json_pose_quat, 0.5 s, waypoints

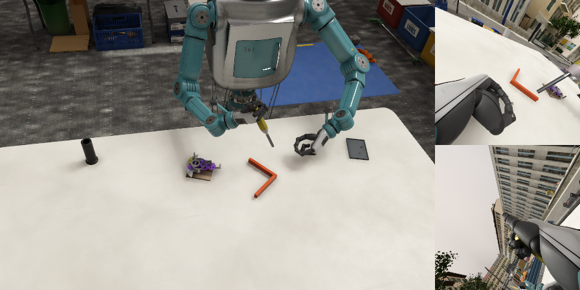R 503 -72 1054, -35 80 48, 94 28 21, 0, tips 68 94 80, 22 43 73, 5 37 64. L 533 62 816, -37 -84 -39, -92 27 29, 0, tips 18 -39 106, 19 -51 108, 6 -45 62. Base. Camera 1457 -476 1876, -67 16 -72, 20 98 4
{"right": {"position": [0.503, -0.072, 1.054], "rotation": [0.657, -0.224, -0.457, -0.556], "gripper": 0.000, "thumb": [0.068, 0.094, 0.080], "index": [0.022, 0.043, 0.073], "middle": [0.005, 0.037, 0.064]}, "left": {"position": [0.533, 0.062, 0.816], "rotation": [0.502, 0.562, -0.617, 0.226], "gripper": 0.000, "thumb": [0.018, -0.039, 0.106], "index": [0.019, -0.051, 0.108], "middle": [0.006, -0.045, 0.062]}, "base": [0.000, 0.000, 0.000]}

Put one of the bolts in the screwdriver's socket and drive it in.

{"right": {"position": [0.502, -0.051, 1.034], "rotation": [0.661, -0.216, -0.452, -0.559], "thumb": [0.064, 0.096, 0.080], "index": [0.023, 0.043, 0.066], "middle": [0.005, 0.038, 0.058]}, "left": {"position": [0.536, 0.010, 0.804], "rotation": [0.544, 0.540, -0.595, 0.242], "thumb": [0.021, -0.058, 0.093], "index": [0.023, -0.033, 0.093]}}
